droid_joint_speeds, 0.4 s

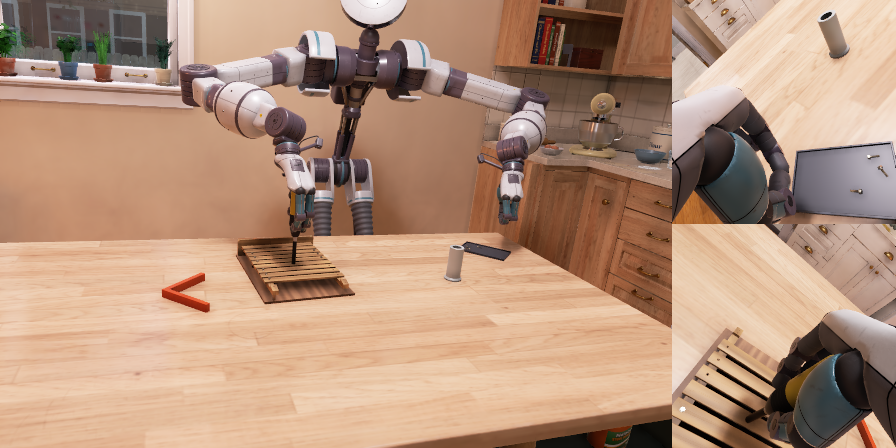R joints 90 62 -80 93 59 -54 33, 791 -401 149, -6 -6 -100, 99 9 -6, 25, tips 22 37 152, 33 83 154, 9 82 154. L joints 85 68 -86 112 50 -43 38, 667 305 95, 0 0 -100, -94 34 0, 0, tips 24 -50 133, 28 -64 135, 9 -55 88. Torso joints 489. Base. Camera 2050 -702 539, -91 30 -29, 29 96 8

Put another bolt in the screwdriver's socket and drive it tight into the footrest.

[0.01, 0.01, 0.01, 0.01, 0.01, -0.02, 0.00, 0.92, -0.003, -0.018, 0.007, 0.001, 0.010, 0.005, 0.002, 0.007, 0.006, 0.00, 0.00, 0.00, 0.00, 0.00, 0.00, 0.00, 1.00, 0.000, 0.000, 0.000, 0.000, 0.000, 0.000, 0.000, 0.000, 0.000, 0.000, 0.000, 0.000, 0.000]
